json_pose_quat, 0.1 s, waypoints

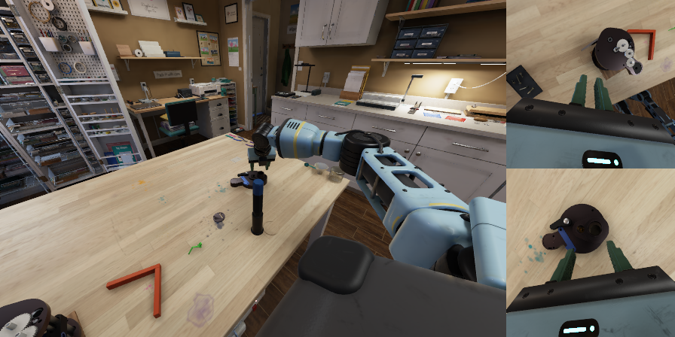R 628 -550 116, 31 -24 -92, -59 -80 1, 58. L 514 317 274, 31 -22 -93, -57 -82 0, 15. Base. Head -45 33. Camera 188 -63 539, 59 -60 -54, -71 -70 0
{"right": {"position": [0.628, -0.550, 0.116], "rotation": [0.069, 0.931, -0.305, 0.189], "gripper": 0.058}, "left": {"position": [0.514, 0.317, 0.274], "rotation": [0.058, 0.936, -0.293, 0.185], "gripper": 0.015}, "base": [0.000, 0.000, 0.000], "head": [-0.790, 0.576]}

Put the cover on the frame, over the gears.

{"right": {"position": [0.638, -0.576, 0.092], "rotation": [0.079, 0.907, -0.363, 0.198]}, "left": {"position": [0.515, 0.316, 0.274], "rotation": [0.058, 0.935, -0.297, 0.183]}, "head": [-0.787, 0.577]}
